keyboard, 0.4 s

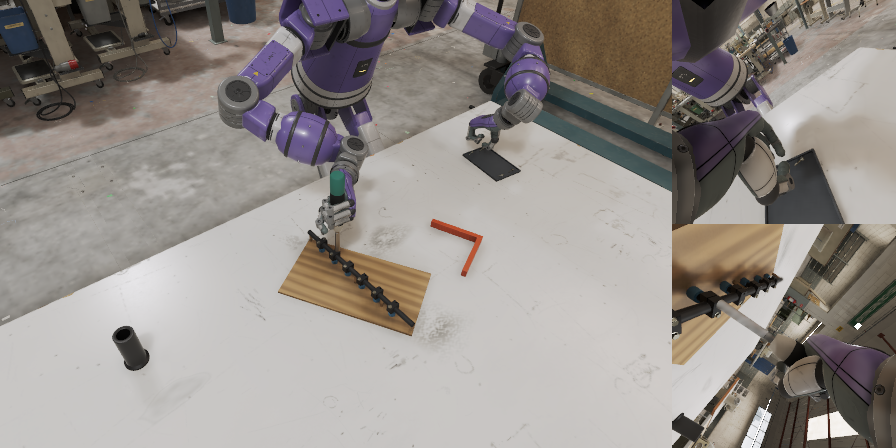R -44 669 700, -77 5 -64, 64 3 -77, 0, tips 35 64 103, 20 37 68, 5 36 68, -10 34 61. L 443 812 1192, -1 100 2, 61 2 -79, 2, tips 17 -34 106, 18 -60 108, 6 -44 74, -10 -40 66. Base. Camera 1596, 0 69 72, 100 -1 0

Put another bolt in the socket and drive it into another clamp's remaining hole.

R> d21 r9 s2 i1 j9 L> d7 f12 w6 e3 x1
